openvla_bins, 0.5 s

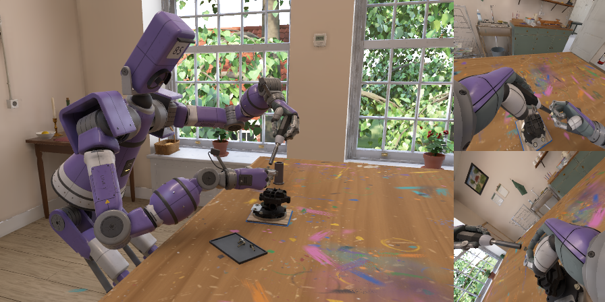R 136 65 1169, 57 -9 82, 82 12 -56, 0, tips 18 40 106, 19 54 107, 6 45 62, -10 43 56. L 180 -55 1212, -34 87 -35, -89 -18 42, 21, tips 15 -30 123, 23 -68 125, 5 -65 124, -10 -43 56. Base. Camera 1256, -1 -97 -22

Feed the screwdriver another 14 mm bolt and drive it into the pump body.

128 128 128 128 128 128 0 128 128 128 128 128 128 128 128 128 128 128 128 125 135 126 132 128 126 15 128 129 128 128 128 128 128 128 128 128 128 128 128 128 128
